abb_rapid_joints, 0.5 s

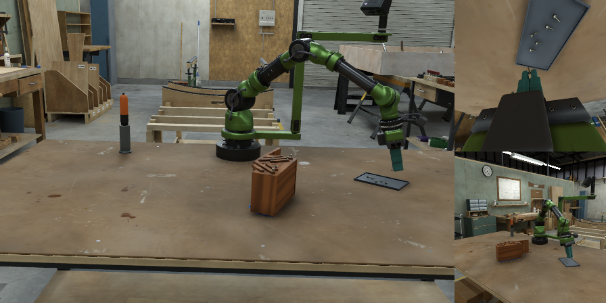R joints -52 47 5 72 -12 55 140, 313 492 68, 5 25 -97, -98 19 0, 6. Camera 1688 -30 473, -97 -1 -26, -1 100 3
MoveAbsJ [-52.2,47.5,5.4,71.8,-12.1,55.0,140.1], vmax, fine, tool0;
g_MoveTo 6.1;

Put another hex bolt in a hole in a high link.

MoveAbsJ [-36.5,32.2,11.8,84.6,-2.3,50.4,125.7], vmax, fine, tool0;
g_MoveTo 0.0;
